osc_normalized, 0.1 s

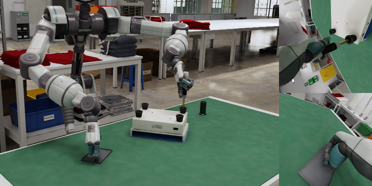R 932 -249 1, 5 9 -99, 87 -49 0, 0, tips 24 49 133, 28 66 135, 9 54 91. L 830 379 258, 61 64 -47, -62 75 22, 0, tips 85 -118 98, 31 -51 99, 7 -52 90. Base. Camera 2296 -790 715, -84 47 -26, 48 88 3

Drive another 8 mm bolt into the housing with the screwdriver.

[0.000, 0.000, 0.000, 0.000, 0.000, 0.000, 0.99, 0.000, 0.000, 0.000, 0.000, 0.000, 0.000, 0.000, 0.001, -0.011, 0.000, 0.004, -0.011, 0.008, -0.003, 0.000, 1.00, 0.000, 0.000, 0.000, 0.000, 0.000, 0.000, 0.000, 0.000, 0.000, 0.000, 0.000, 0.000]
